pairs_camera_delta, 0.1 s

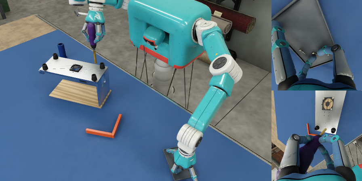R -186 -223 1121, -12 94 32, 86 -6 51, 23, tips 0 -22 121, 16 0 118, 0 14 118, -20 0 120. L 185 317 1012, 0 74 67, 86 -33 38, 8, tips 0 11 111, 96 0 109, 0 -11 111, -96 0 109. Base. Camera 910, 1 -75 -66

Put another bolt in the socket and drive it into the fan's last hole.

R: position x=+43 y=+4 z=-15 rotation rx=+0.1 ry=-4.1 rz=-3.7 grip=-15 thumb thumb_x=+0 thumb_y=+26 thumb_z=-17 index index_x=-20 index_y=-11 index_z=-13 middle middle_x=-3 middle_y=-11 middle_z=-5 ring ring_x=+31 ring_y=-10 ring_z=-23 | L: position x=+0 y=+0 z=+0 grip=+1 thumb thumb_x=+0 thumb_y=+0 thumb_z=+0 index index_x=+1 index_y=+0 index_z=+0 middle middle_x=+0 middle_y=+0 middle_z=+0 ring ring_x=-1 ring_y=+0 ring_z=+0 | base forward=+0 left=+0 turn_left=+0.0
